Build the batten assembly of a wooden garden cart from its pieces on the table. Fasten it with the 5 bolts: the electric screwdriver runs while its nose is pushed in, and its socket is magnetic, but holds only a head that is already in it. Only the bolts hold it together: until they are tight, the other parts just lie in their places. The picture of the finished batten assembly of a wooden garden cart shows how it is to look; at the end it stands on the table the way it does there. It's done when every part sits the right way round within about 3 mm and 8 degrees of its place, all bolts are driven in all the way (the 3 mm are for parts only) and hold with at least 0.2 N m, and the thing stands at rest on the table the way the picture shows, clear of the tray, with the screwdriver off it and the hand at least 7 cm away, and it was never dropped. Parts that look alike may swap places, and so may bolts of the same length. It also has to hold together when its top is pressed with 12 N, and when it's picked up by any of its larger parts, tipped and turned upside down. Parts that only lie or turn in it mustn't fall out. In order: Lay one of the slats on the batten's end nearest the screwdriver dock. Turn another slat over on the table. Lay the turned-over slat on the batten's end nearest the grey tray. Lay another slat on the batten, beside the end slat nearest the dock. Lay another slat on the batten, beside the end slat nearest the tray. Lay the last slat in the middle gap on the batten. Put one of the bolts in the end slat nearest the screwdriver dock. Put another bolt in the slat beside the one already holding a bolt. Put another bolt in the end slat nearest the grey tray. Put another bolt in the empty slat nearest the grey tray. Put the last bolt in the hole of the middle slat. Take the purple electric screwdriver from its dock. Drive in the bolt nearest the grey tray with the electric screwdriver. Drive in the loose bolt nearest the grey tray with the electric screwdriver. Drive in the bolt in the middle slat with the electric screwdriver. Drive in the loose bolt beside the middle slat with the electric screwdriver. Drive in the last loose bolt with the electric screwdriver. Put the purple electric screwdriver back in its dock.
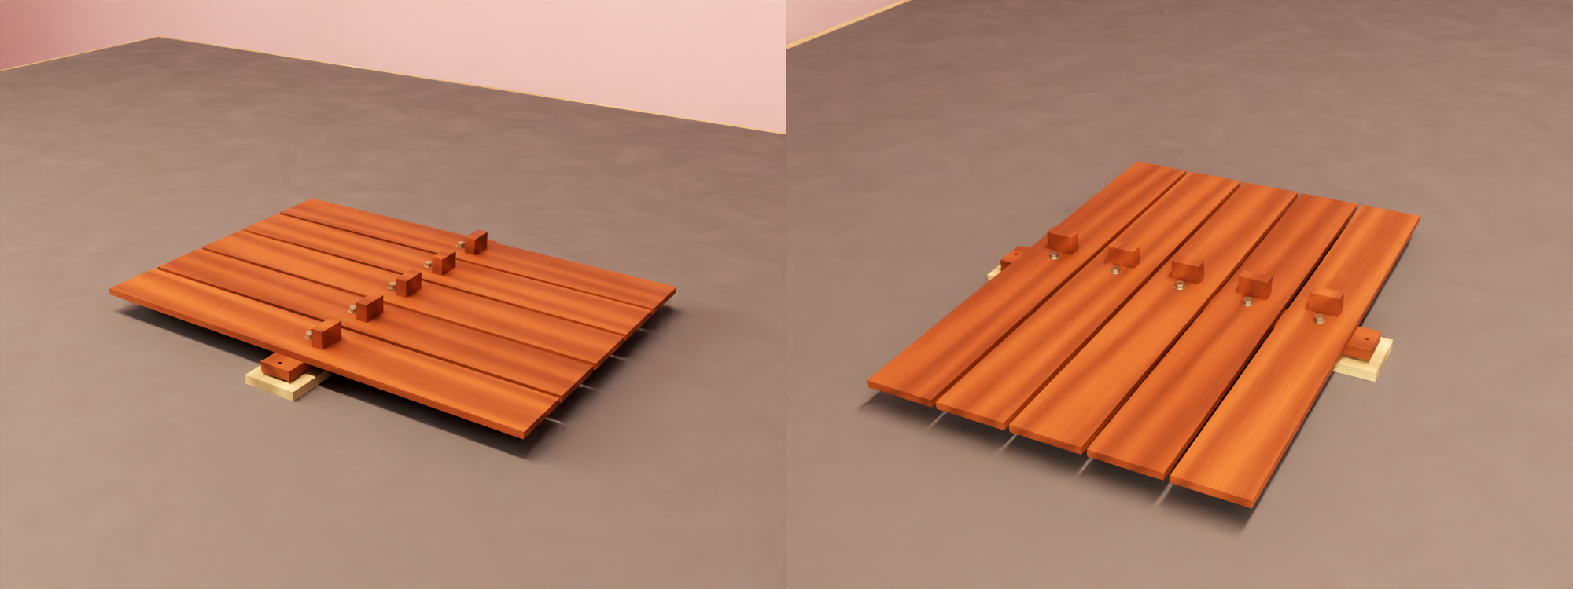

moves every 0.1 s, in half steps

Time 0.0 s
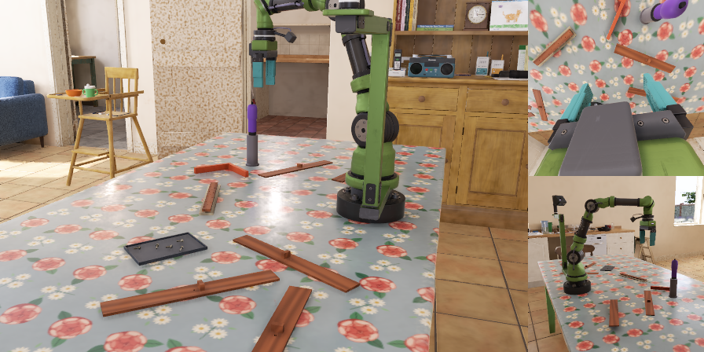C515 R502534635500600499535501594094e551479575

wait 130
R500502500500500500460
R506514506500504500460
R514532515500508500460
R521554528500514500500
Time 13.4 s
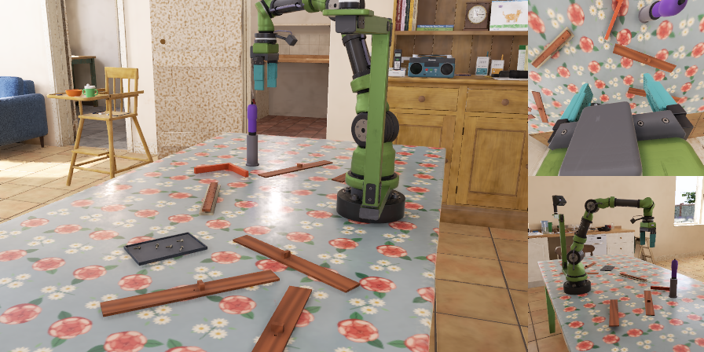C515 R503537636500600499538501593094e551480575

R526572536500518500500
R532584544500522500460
R535588547500522500469
R540592546500522500500
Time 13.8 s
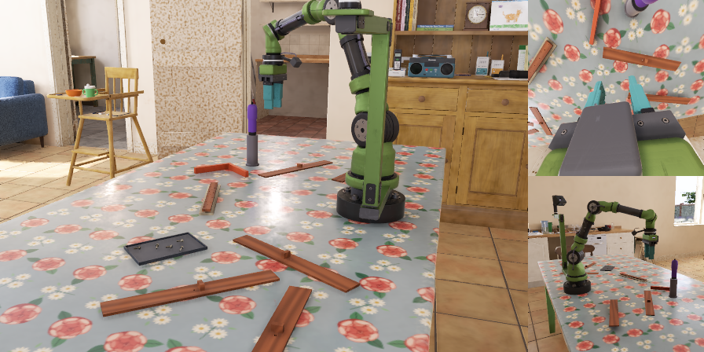C515 R510554645500600499551501586038e550482581

R541592542502524501500
R542592541502524501500
R538590539500522500500
R535588541500522500500
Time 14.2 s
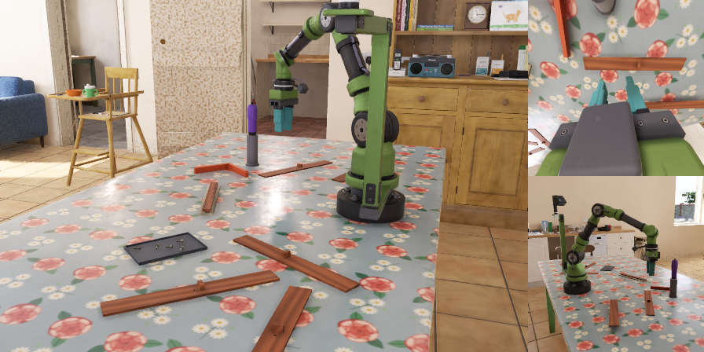C515 R518574654500600499565501576036e548486589

R533584542502522501500
R530574537502518501500
R529562528500516500500
R523546520500512500500
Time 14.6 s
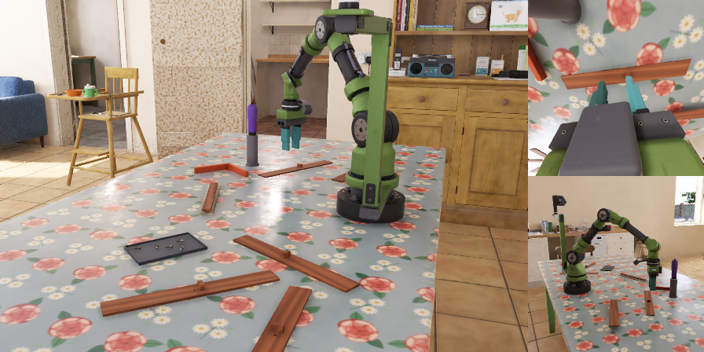C515 R525590662500600499575501566036e546493599

R515530513500508500500
R506516508
hold
R500500500
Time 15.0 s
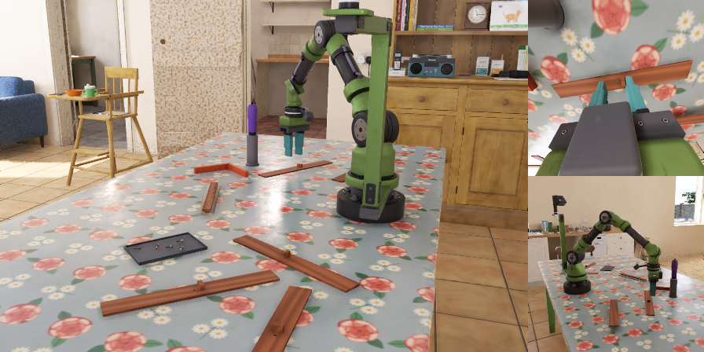C515 R527594664500600499578501563036e546496601

hold
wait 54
R500502500
R509510497
R523520493
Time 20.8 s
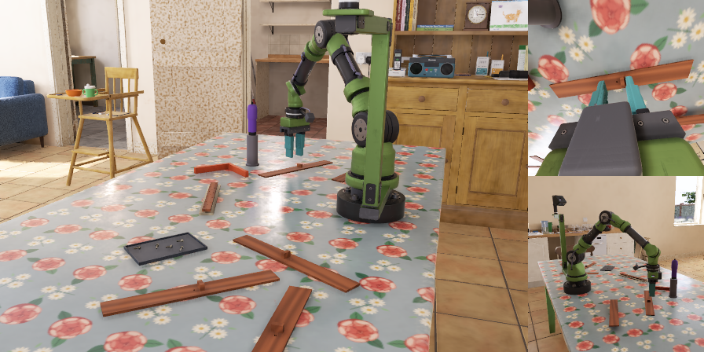C515 R528596663500600499577501563036e546496601

R528528492
R523534495
R512534495
R504526499
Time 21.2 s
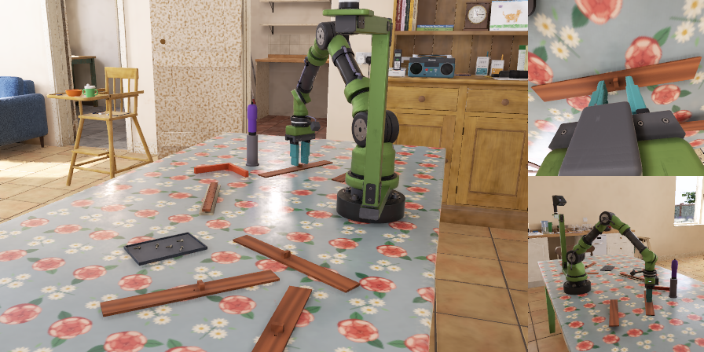C515 R532602662500600499577501563036e548497603

R500514500
R500506500
hold
R500500500502500501464
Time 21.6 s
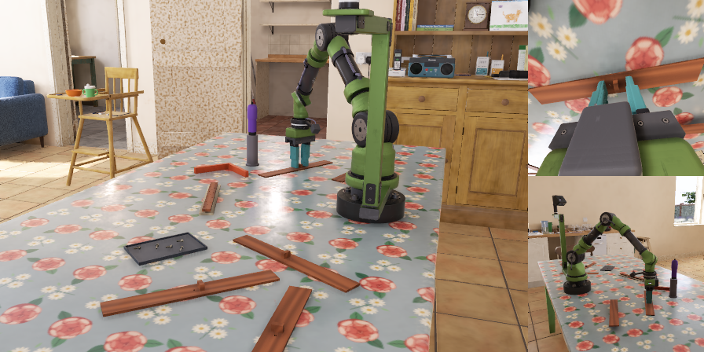C515 R532604662500600499577501563036e547498604

hold
hold
hold
hold
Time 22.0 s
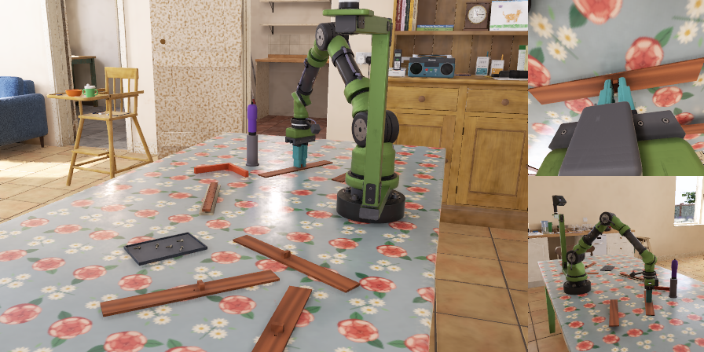C515 R532604662500600500577500563008e547497604

hold
hold
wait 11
R500492500
R499472497
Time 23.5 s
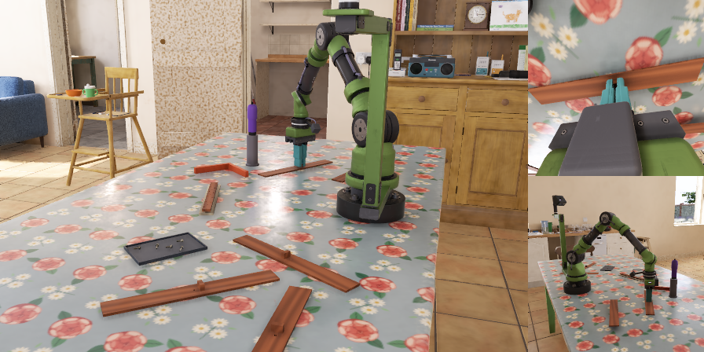C515 R532602662500600500577500563007e547497603

R494454492
R487446481498504499500
R473452466498510499500
R449470448500516500500
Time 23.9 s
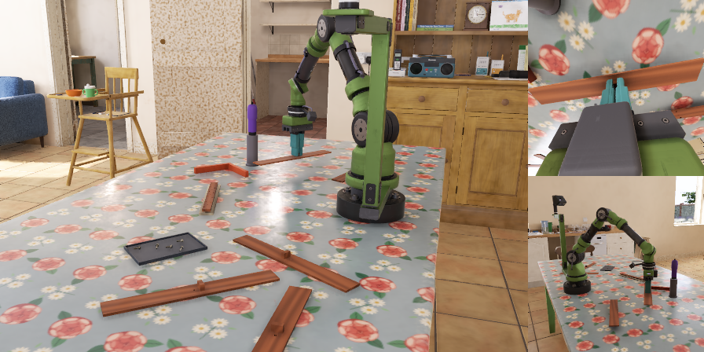C515 R528592657500600500580500559007e548492597

R431486434500520500500
R424498428500522500500
R423502425500522500500
R422502423500524500500
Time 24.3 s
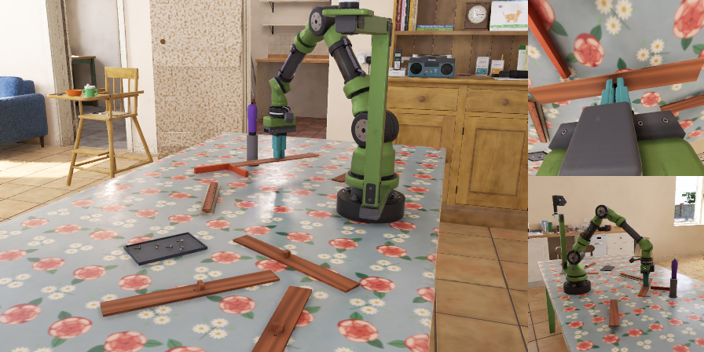C515 R511592641500600500589500546007e542488587

R422500423499524502500
R423500425499524502500
R423498425498524499500
R421496426498524499500
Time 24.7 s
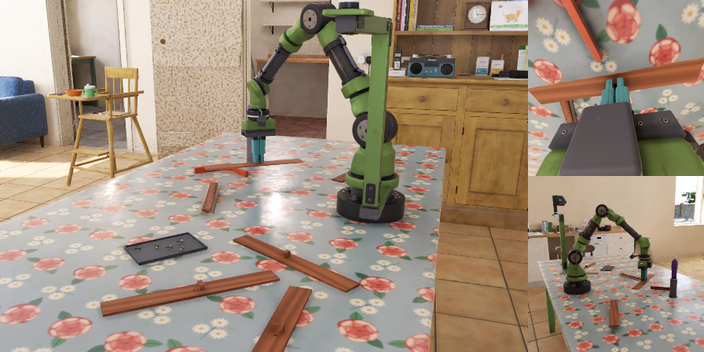C515 R495591625500600500596500529007e536487579

R421494426500522500500
R421496425499522502500
R423498425499524502500
R426500430500524500500
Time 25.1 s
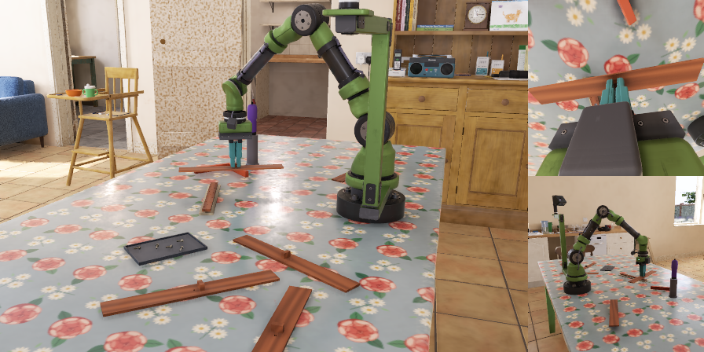C515 R478591609500600500599500512007e529488572

R433504439500520500500
R447512449499516502500
R463518463499512502500
R479524479
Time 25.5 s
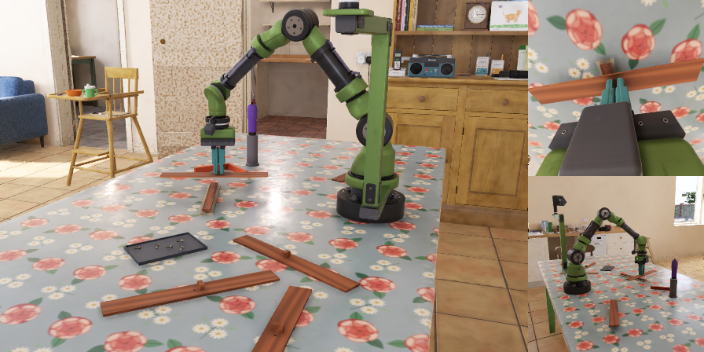C515 R468594600500600500600500501007e523491567

R492522491
R499512496500500500500
hold
hold
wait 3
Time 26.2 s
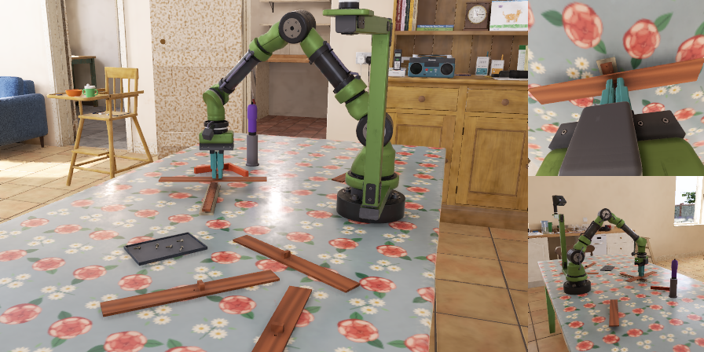C515 R468596599500600500600500501007e521492567

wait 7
R500508500
R498518499
R498520499
R500514500
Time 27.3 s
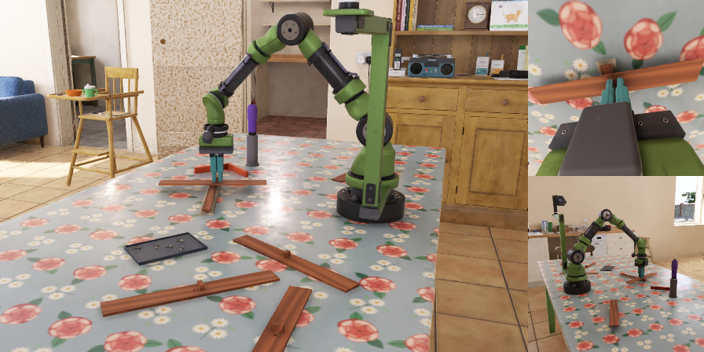C515 R468599599500600500600500501007e520493567

R500508500
R500508500
R500506500
hold
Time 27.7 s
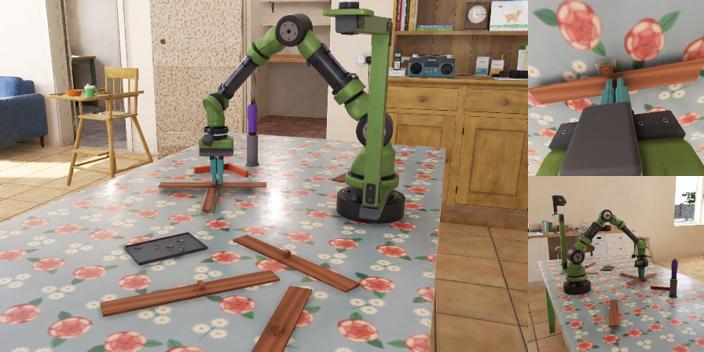C515 R468600599500600500600500501007e519494567

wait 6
R500502500500500500528
hold
hold
hold
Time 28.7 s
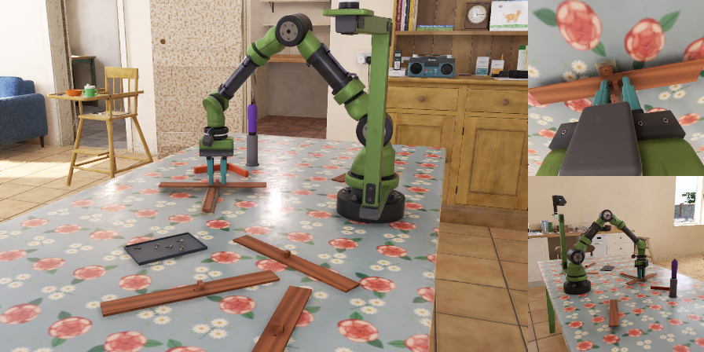C515 R468600599500600500600500501033e519494567

hold
hold
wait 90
R502484501
R506466502500502500504
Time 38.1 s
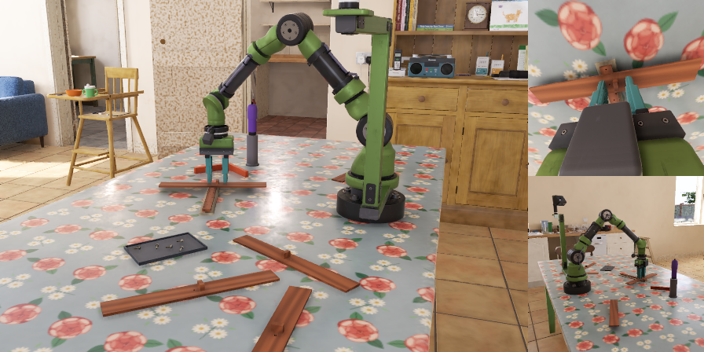C515 R468598599500600500600500501035e520493567

R522460511500504500500
R541468522500508500500
R569480533500512500500
R588492539500516500500
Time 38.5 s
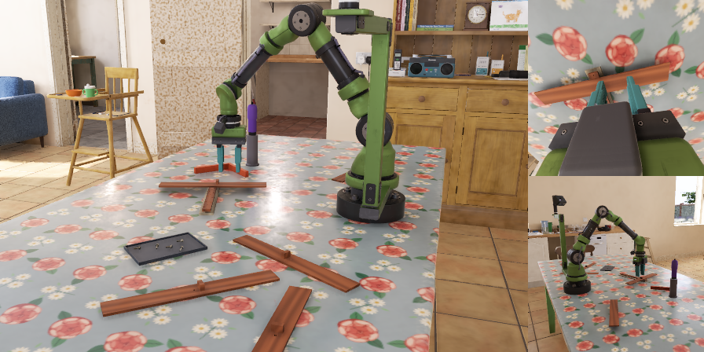C515 R479592604499600500600501494039e527488567

R597500546500518500500
R597504550499516497500
R597502552499516497503
R597502550500516500500
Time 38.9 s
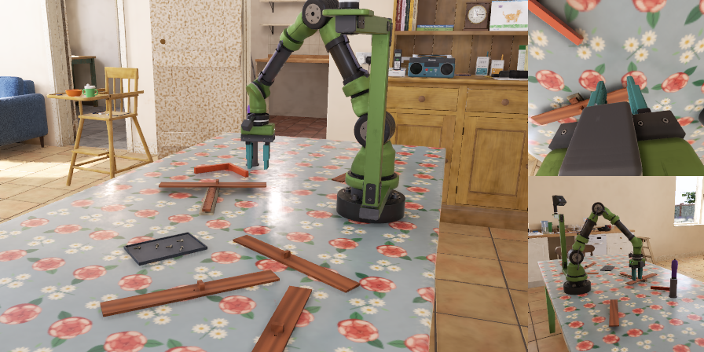C515 R499593615500600500598500482039e536483570

R599504546500518500500
R597504544500518500500
R595502545501516498494
R592500546501516498500
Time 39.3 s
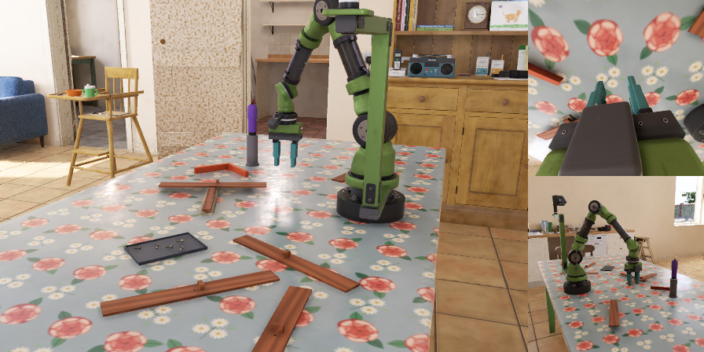C515 R520593624500600500595500470042e543481573

R594498547500518500500
R596498547500518500504
R595498545501516498500
R592502542501516498500
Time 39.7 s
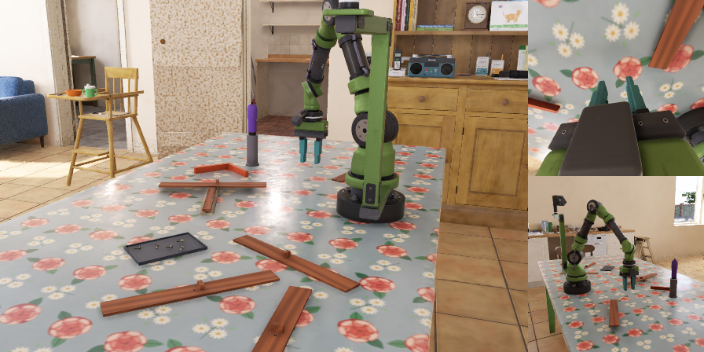C515 R540593634500600500591500458036e549481578

R593502544500516500500
R596502549500516500500
R597500552500516500500
R596500549500518500500
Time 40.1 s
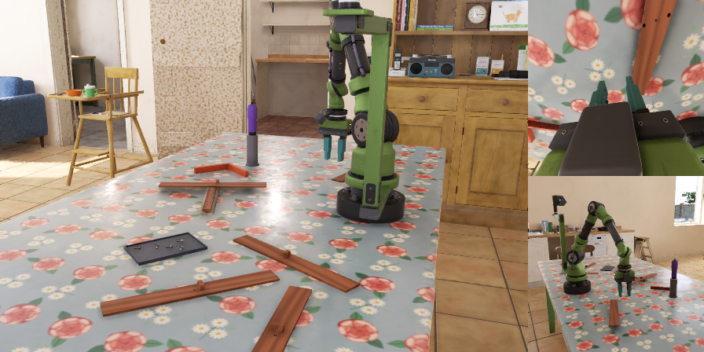C515 R561593644499600500585501447036e553483586

R594502547501516498500
R589504543501514498500
R575504534500514500500
R560504528500512500500
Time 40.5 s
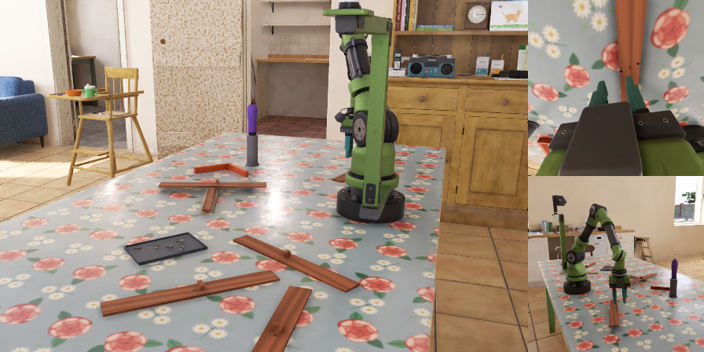C515 R578594653499600499579500438036e557488595

R542502520500508500500
R529502515
R515500507501502498500
hold
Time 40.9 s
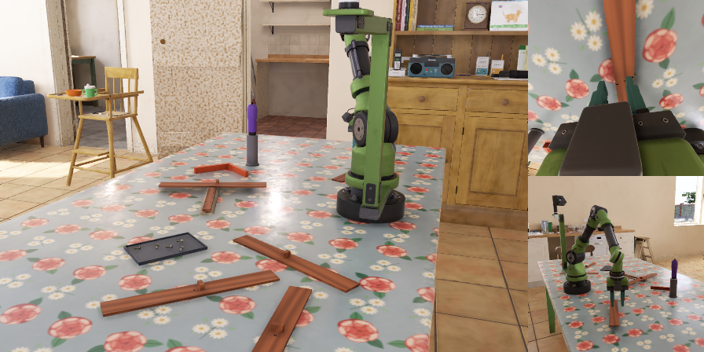C515 R583594655500600499577500436036e560490599

R500500500
hold
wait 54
R503500503500500500530
R513498512
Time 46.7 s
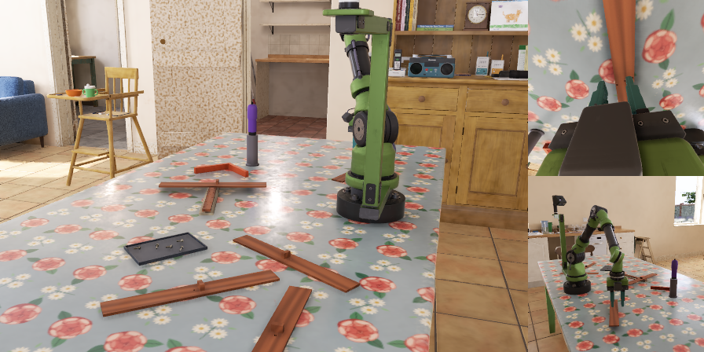C515 R584594656500600500577500436036e560490599

R526496523500502500500e500516519
R543496535500504500500e498528533
R556494547502504501500e499540544
R565494554502504501500e500550552
